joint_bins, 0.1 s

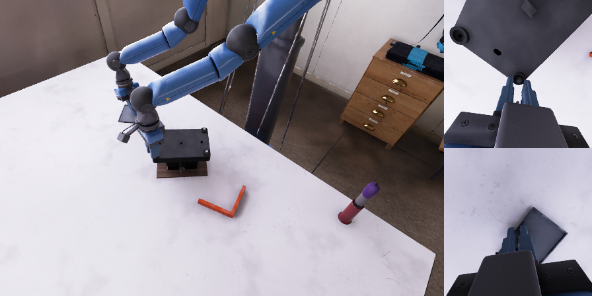R joints 27 15 57 18 -81 -119, 455 -330 21, 1 34 -94, 100 -5 0, 10. L joints -25 44 29 0 -74 -168, 602 -22 125, 0 0 -100, 23 97 0, 18. Torso joints 804. Base. Camera 935 495 835, -54 -38 -75, -65 75 9

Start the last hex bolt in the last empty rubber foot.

128 128 128 128 128 128 0 128 128 128 128 128 128 48 128 128 128 128
